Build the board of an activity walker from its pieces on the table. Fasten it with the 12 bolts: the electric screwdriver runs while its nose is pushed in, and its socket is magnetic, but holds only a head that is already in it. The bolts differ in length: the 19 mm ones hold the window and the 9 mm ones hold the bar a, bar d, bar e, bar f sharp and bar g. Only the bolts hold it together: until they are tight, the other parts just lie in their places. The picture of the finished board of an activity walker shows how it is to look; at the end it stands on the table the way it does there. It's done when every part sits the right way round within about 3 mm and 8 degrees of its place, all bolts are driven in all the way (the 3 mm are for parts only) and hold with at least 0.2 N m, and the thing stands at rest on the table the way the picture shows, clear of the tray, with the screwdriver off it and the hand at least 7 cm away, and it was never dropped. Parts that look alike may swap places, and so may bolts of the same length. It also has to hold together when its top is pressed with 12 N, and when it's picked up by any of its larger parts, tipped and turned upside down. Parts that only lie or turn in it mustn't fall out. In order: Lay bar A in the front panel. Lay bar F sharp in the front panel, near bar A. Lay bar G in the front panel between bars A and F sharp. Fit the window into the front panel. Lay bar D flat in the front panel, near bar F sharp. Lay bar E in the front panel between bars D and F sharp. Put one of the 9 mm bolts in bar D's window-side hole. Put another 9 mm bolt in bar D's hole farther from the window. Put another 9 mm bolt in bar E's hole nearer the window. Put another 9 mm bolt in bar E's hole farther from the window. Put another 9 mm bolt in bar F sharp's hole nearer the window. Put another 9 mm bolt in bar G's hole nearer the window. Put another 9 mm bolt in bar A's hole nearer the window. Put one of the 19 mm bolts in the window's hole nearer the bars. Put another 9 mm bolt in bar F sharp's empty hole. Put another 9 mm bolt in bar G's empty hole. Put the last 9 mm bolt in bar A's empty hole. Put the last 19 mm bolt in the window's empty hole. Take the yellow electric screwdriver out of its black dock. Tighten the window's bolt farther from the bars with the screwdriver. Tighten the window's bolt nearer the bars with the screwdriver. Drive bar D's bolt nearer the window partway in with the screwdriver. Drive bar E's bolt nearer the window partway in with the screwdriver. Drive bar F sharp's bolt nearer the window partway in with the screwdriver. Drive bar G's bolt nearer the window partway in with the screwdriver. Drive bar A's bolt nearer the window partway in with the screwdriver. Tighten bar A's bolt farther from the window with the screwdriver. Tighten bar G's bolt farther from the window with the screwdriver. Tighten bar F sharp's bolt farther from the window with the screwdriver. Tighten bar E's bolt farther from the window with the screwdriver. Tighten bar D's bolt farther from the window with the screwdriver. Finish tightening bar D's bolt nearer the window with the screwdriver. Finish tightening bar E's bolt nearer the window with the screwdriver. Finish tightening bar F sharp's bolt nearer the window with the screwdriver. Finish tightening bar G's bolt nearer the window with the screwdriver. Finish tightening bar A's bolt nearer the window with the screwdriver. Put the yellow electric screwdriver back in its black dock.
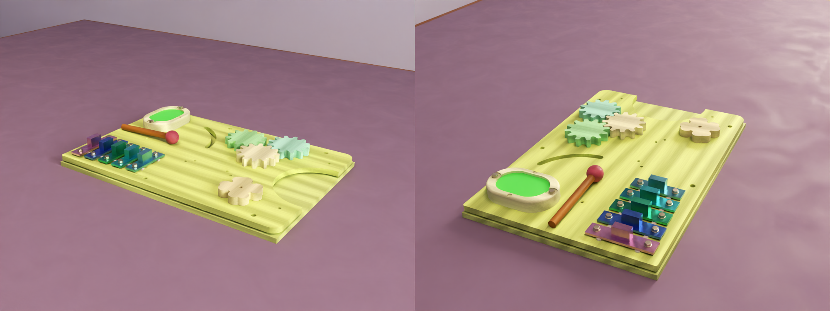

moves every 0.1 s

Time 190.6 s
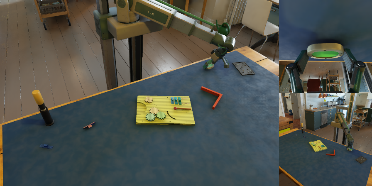C542 R619711554477592532418499443078e610652544

R499496501482500486500
R500497501481500486500
R499497500481500486500
R500498501481500487500
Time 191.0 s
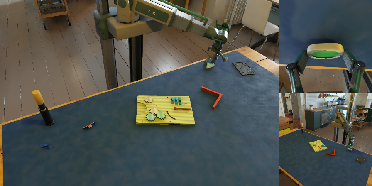C542 R619710554492599511418500443078e600647555

R500498500481500487500
R500498501481500487500
R499499500481500486500
R499499501481500486500
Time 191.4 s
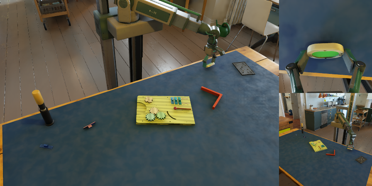C542 R619709554507599488418499443078e591646566

R499500500481500486500
R500499500481500487500
R500500500481500487500
R500500500481500487500
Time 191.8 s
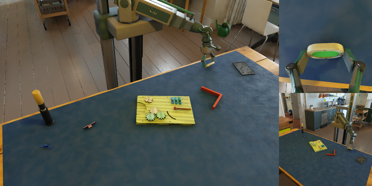C542 R618709554522592466417499444078e583649577

R500500501481499486500
R500501500481499486500
R500501500481500486500
R501501500481500487500
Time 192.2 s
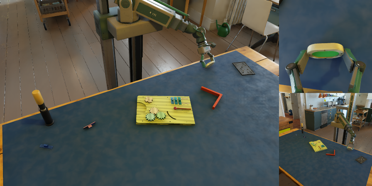C542 R618710554536577447418500443078e575656586

R501501500481500487500
R501502501483500488500
R500503500486500490500
R500504500490500493500
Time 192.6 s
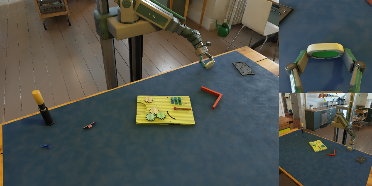C542 R619710554545559433418500443078e571664592

R500504500493500495500
R500503501
R499502501498500499514
R499501500500500500511
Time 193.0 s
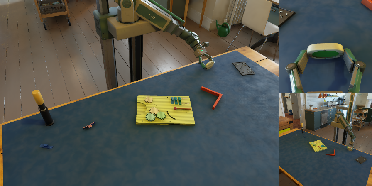C542 R619711554548553430418500443078e570668594

hold
hold
hold
hold
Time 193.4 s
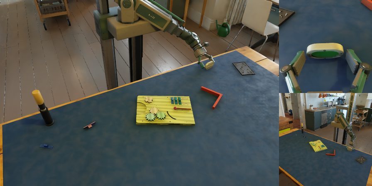C542 R618712554548553430418500443089e570668594

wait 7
R500500500501500501500
R501500500504500503500
R500500500508500506500
R500499500512500509500
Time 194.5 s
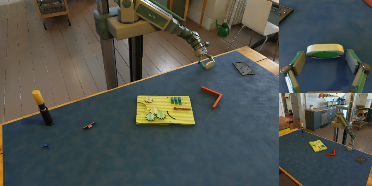C542 R619712554546559433418500443089e571666593

R499499500516500511500
R500499500518500512500
R500499500519500513500
R500499500520500514500
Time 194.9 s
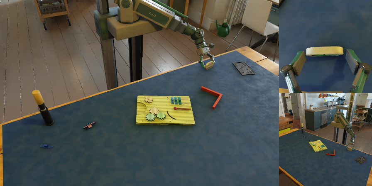C542 R618711554536577447417500444089e575658587

R500498501520500514500
R500498501520500514500
R499498502520499514500
R499498503520499514500
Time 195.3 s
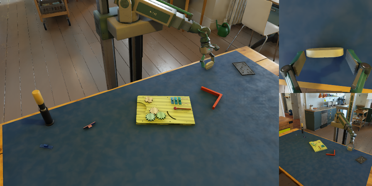C542 R618711554522592467418499443089e582651578

R498499503520500514500
R498499504520500514500
R498499503520500514500
R498499504520500514500
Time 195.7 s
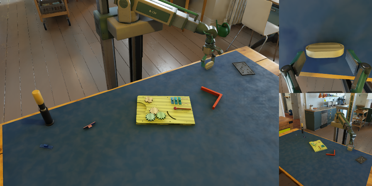C542 R617710555506599490418500443089e590647568

R498500504520500514500
R497501506520500514500
R497503507519500514500
R497503508519500514500
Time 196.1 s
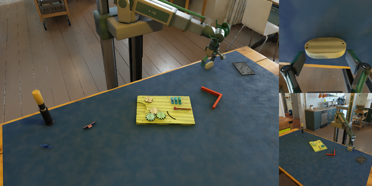C542 R616711558490599513418500443089e598647558

R497504508518500513500
R497504508517500512500
R498503507514501509500
R499502505510500507500
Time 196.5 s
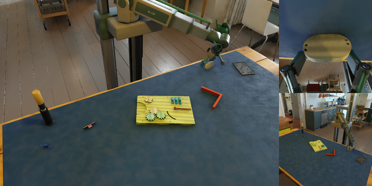C542 R616712560478592531418500443089e605652551

R499501503506500504500
hold
hold
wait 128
R500500499498500499500
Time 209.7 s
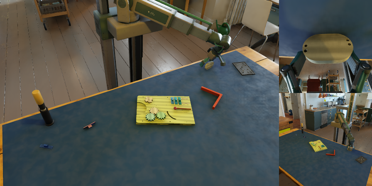C542 R615712561476591535418500443089e607653549

R501499498497500498500
R502498496493500495500
R502497494489500492500
R503497492484500489500
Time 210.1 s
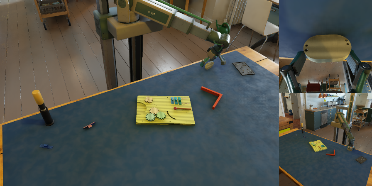C542 R616711559480594528418500443089e605651551

R503496491482500487500
R504496491481500487500
R503497492480500486500
R503499493480500486500
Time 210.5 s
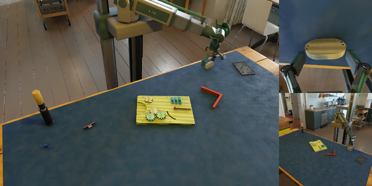C542 R617710556494600507418500443089e597647559

R503500495480500486500
R503501496480500486500
R503501497480500486500
R502501497480500486500
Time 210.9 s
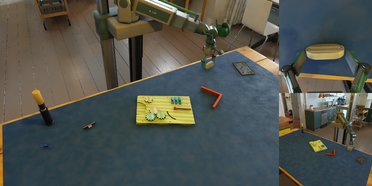C542 R618711555510598484418499443089e589647569

R502500497481500486500
R501501497481500486500
R501501498480500486500
R501501499480500486500
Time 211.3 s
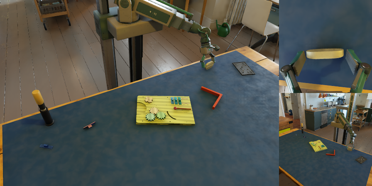C542 R618711554525589462417499444089e581651579

R501501500480500486500
R501501500481499486500
R500501500480499486500
R500501500481500487500
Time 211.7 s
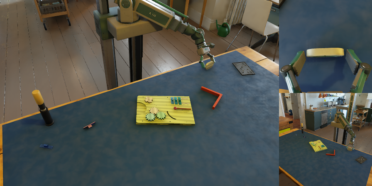C542 R619711553539573443418499443089e575659587

R500501500482500487500
R500500500486500490500
R500500500490500492485
R501500500494500495500
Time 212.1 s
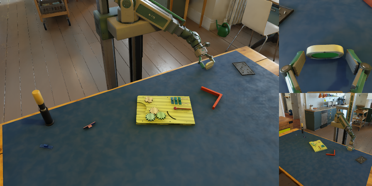C542 R619711553547556432418500443089e571667593

hold
hold
hold
hold
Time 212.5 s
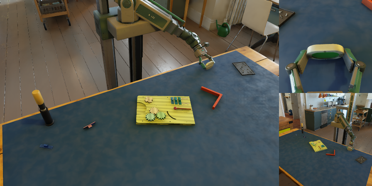C542 R619712553548553430418500443078e570668594

R500499500500500500495
hold
hold
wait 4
R500499500500501501500
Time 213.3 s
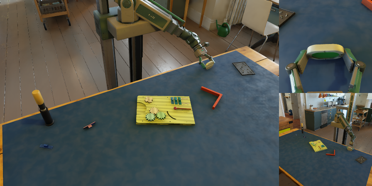C542 R619711553548553430418500443078e570668594

R500498500501502501500
R500496500504505503500
R500496500507508504500
R500496500510511506500
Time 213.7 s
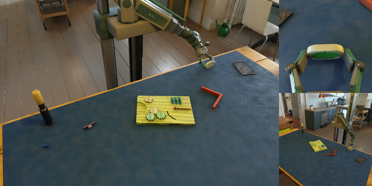C542 R619710553543557430415500447078e573666594

R500498500513514507500
R500499501515516508500
R501499501516517507500
R501499501516517506500
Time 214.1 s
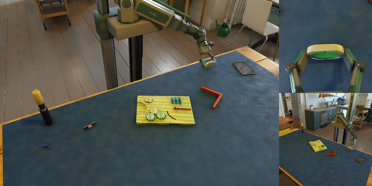C542 R619710554526571434407500463078e581659592

R501499501516517505500
R501499500516517505500
R501499500516517504500
R501500500517517503500
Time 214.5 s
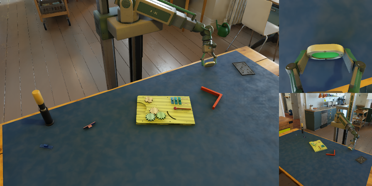C542 R619710554510583445402500482078e591653587

R501499500517517502500
R501500500517517501500
R501499500517517501500
R501500500517517500500
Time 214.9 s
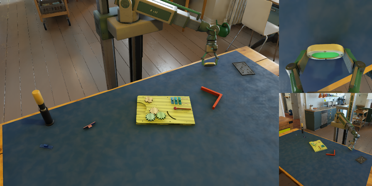C542 R620709554499593462400500502078e597649579

R501500500517517499500
R501500500517517497500
R500501500517517497500
R500501499517517496500
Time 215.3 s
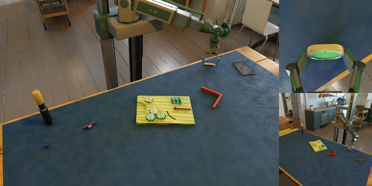C542 R620709554496598482403500523078e599647569

R501501499517517495500
R501500499516517494500
R501501500516517493500
R500501499515517493500
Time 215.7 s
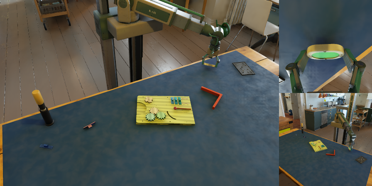C542 R620710554501600502409500542078e597646560

R500502499515517492500
R500502499515517491500
R500502499514517490500
R500502499514517489500
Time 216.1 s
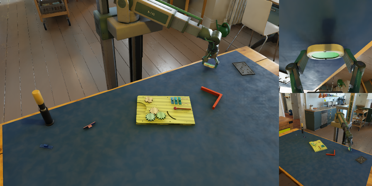C542 R620710553513598518419500559078e591648552

R501502499513517489500
R500502499513517488500
R500502499512516488500
R499504499510515489500
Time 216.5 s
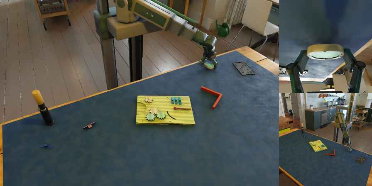C542 R620711553530591528433500574078e582651547

R500505499508513490500
R500507499505509493500
R500507499503505495500
R500506499
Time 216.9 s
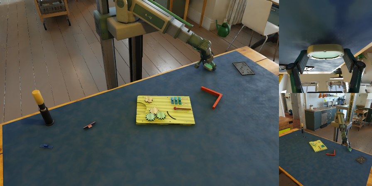C542 R620713553543585530442500582078e576655546

R499505500501501499514
R500502500500501500511
hold
hold
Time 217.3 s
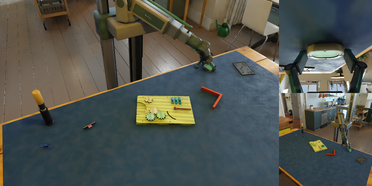C542 R620714553544585530443500582087e575657546

hold
hold
hold
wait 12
R500498500
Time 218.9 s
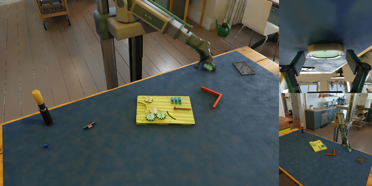C542 R620714553544585530443500582089e575656546

R499496500
R499490500500499500500
R499484500499498501503
R499479501498494503503
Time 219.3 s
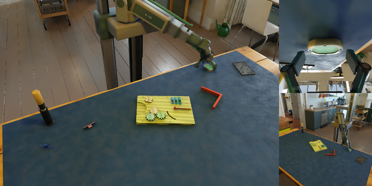C542 R620710553543585530442500582089e575654546

R498478502495490506497
R497480503491483510500
R496484503488477513500
R496488503484472515500
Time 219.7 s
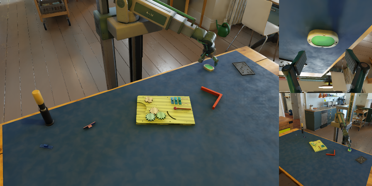C542 R619704554526592528427500568086e581645548

R496491503481469515496
R495493504478467514500
R495493504476466512500
R495493503475466509500
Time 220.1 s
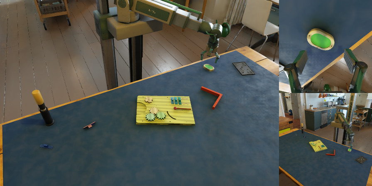C542 R617702555505599512408500540082e591640556

R496493503474466507495
R497494503474466504500
R498494503474466502500
R498493503474466499500
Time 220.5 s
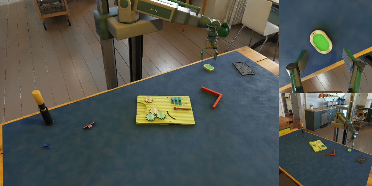C542 R616699556501598478400500495077e592638571

R498492503474466496496
R499493503475467493500
R500495503477469492500
R500498504481474492500
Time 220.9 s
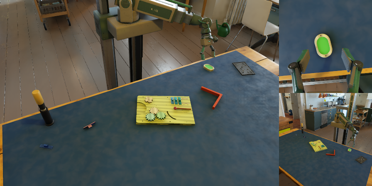C542 R616697557520587455409500458073e582640584

R500501504486479492500
R499503503491486494500
R500504501495492496500
R500504500
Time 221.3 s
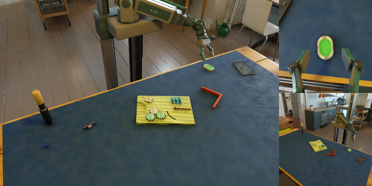C542 R616698558534580450417500444073e573644588

hold
hold
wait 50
R500501500500500500503
R501504499500500500503
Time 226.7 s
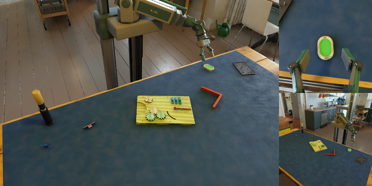C542 R616699557534580450418500443073e573645588

R502509498500500500494
R503517496500499500500
R504523495500499500494
R505526493
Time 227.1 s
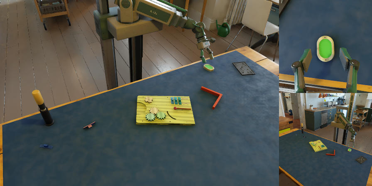C542 R617703556534580450418500443065e574649587

R505525493
R505520494
R504515495
R503509496
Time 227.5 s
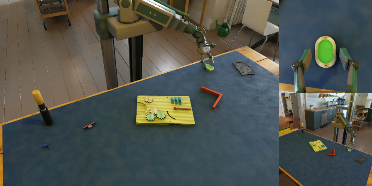C542 R618711554534580451418500443064e576655585

R501506497500500500483
hold
R500501500
hold
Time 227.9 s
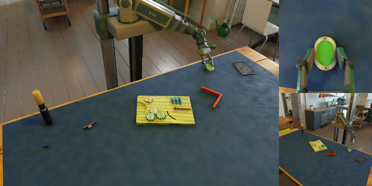C542 R619712553534580451418500443052e577656584

hold
R500500500500500500495
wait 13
R500498500
R500494500
R499487499
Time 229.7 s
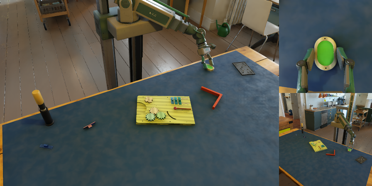C542 R619712554534580451418500443051e577656584

R498480497
R494476490500502500500
R489476481500503500500
R483479468500505500500
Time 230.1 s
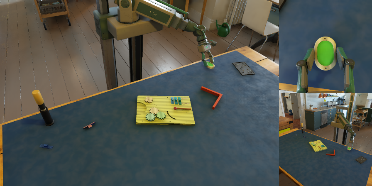C542 R617704551534580450417500444051e575650582

R478485455500507500500
R474491446500509500500
R471496441499510500500
R469498439499510500500
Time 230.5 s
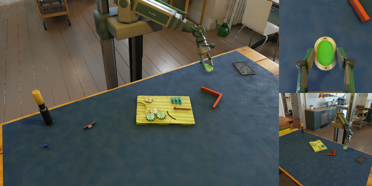C542 R609700534529580448412500452051e570646570

R468498438499510500500
R468498438499510500500
R469498438499510500500
R469497438499510500500
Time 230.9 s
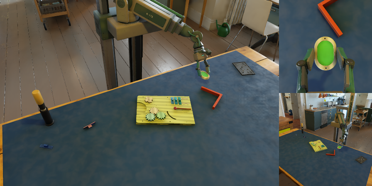C542 R598700513523580445407500462051e563646555

R469495437499510501500
R469495437499510501500
R469496437499510501500
R470497438500510500500
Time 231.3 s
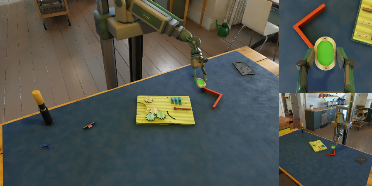C542 R587698492516580442404500473051e559645539

R471497438500510500500
R471496438499510500500
R470496438499510500500
R469496437499510500500
